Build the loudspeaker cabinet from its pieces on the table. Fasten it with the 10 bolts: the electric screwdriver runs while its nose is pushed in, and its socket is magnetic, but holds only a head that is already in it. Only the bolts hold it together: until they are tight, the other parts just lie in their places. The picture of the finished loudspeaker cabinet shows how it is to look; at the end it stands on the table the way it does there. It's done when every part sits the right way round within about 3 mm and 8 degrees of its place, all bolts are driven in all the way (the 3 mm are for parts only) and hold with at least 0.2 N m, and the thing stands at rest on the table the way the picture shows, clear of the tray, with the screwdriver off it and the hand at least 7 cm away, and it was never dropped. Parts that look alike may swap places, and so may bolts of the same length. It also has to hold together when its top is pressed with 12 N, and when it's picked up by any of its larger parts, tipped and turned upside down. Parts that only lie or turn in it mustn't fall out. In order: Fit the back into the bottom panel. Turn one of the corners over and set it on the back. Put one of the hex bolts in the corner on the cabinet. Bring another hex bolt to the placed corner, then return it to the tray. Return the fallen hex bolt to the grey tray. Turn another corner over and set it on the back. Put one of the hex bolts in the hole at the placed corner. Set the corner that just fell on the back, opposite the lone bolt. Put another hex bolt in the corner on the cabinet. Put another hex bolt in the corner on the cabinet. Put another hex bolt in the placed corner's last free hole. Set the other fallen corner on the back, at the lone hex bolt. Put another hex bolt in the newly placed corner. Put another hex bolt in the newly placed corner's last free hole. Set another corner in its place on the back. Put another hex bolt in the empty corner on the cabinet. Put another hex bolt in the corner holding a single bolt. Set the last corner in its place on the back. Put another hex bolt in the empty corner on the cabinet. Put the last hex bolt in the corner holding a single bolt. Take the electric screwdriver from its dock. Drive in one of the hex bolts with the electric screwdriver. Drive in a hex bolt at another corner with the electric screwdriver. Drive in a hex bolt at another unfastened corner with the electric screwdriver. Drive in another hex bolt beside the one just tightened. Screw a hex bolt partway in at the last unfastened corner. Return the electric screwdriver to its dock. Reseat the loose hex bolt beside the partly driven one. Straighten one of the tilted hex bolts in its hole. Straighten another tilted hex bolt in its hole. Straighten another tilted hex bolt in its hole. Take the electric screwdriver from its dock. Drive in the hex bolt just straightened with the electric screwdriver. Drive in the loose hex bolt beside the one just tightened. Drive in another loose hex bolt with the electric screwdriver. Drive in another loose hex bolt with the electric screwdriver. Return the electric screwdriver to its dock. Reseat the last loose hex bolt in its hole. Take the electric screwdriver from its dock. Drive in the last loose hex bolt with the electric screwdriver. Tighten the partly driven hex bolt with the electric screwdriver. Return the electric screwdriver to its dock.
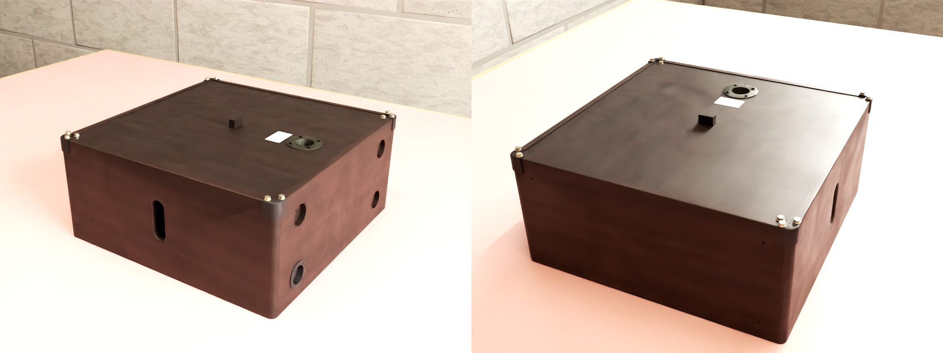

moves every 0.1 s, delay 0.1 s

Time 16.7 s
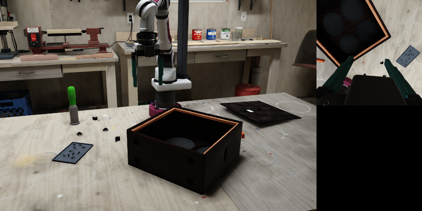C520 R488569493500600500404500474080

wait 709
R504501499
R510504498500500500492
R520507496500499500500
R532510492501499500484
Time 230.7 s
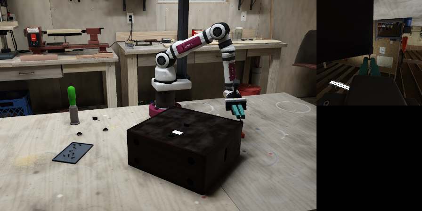C520 R573598491491503400599491491006

R500505500
R500500500500500500500
R500500500501500500500
hold
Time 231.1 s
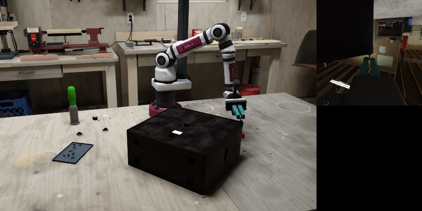C520 R573598491491502400599491490006

hold
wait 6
R500500500501500500500
R501500500
hold
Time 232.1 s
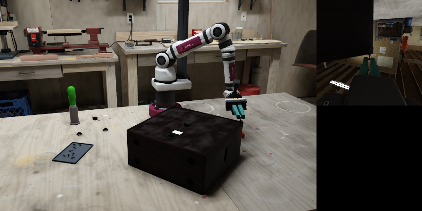C520 R573598491490503401599491490006

hold
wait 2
R500501500
hold
R500502500
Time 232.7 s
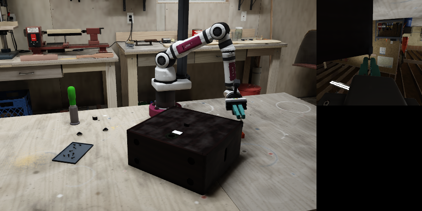C520 R573598491490503401599491490006

R500500500
hold
hold
hold
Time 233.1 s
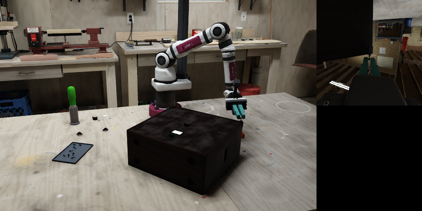C520 R573598491490504401599491490006

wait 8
R499500500
hold
hold
R500501500
hold
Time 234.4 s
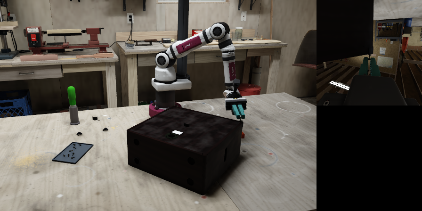C520 R573598491490503401599491490006

R500502500
R500500500
hold
hold
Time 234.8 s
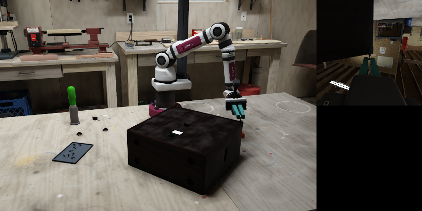C520 R573598491490503401599491490006

hold
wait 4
R500499500
R500497500
R500496499
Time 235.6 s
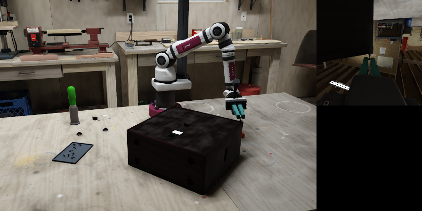C520 R573598491490504401599491490006

R500496499
R500497500
R500498500
hold
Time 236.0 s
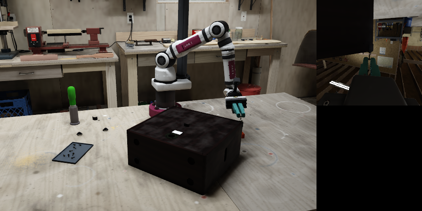C520 R573597491491504401599491490006

hold
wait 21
R500501501499500500500
R500502502497500500500
R500502502495500500500
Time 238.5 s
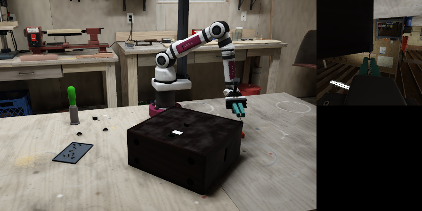C520 R573597491491502400599491490006

R500502501494500499500
R500502501495500499500
R500502501
R500502500
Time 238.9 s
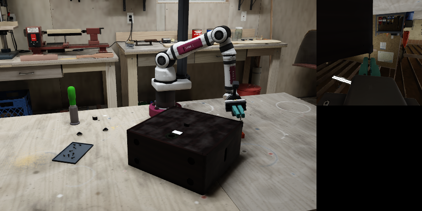C520 R573597492490495401599490491006

R500502499
R500502500
R500502501
R500500500
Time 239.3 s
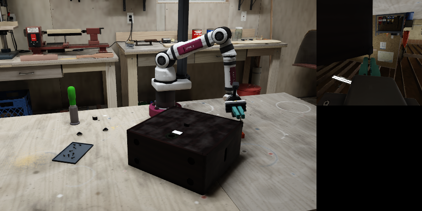C520 R573598491490495401599489491006

R500500500
hold
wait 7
R499500499
hold
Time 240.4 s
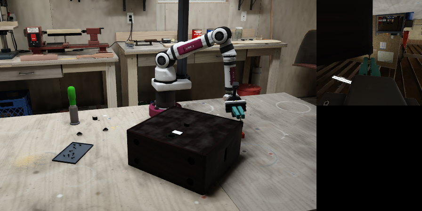C520 R573598491490495401599490491006

R499500499
R499501499
hold
hold
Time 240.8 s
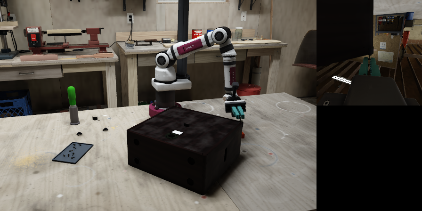C520 R572598491490495401599490491006

R500502499
R500503499
R500505499
R500506499
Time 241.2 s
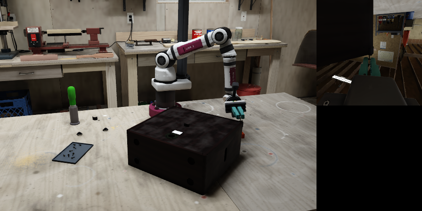C520 R572598491490494401599489491006

R500500500501500500500
R500500499
R500500499501500500500
hold
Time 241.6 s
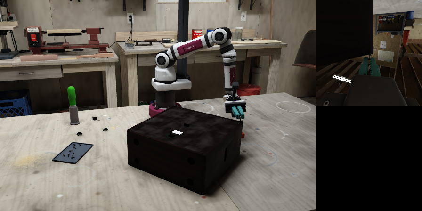C520 R572598491490495401599489491006

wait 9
R501500501
R501501501
hold
hold
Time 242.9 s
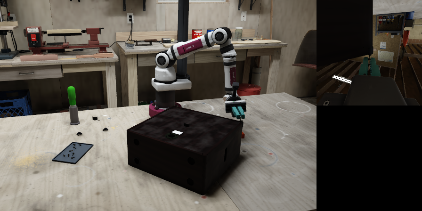C520 R572598491490494401599489491006

hold
R501502500
hold
R500500500
hold
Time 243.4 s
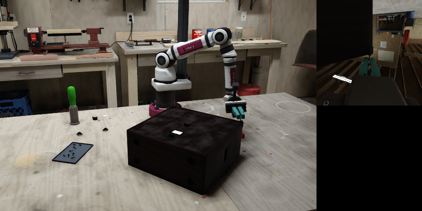C520 R573598491490494401599489491006

hold
hold
hold
hold
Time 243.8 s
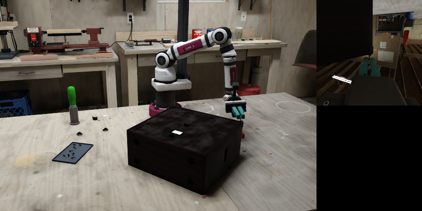C520 R573598491490495401599489491006

hold
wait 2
R501500501
hold
R500500500
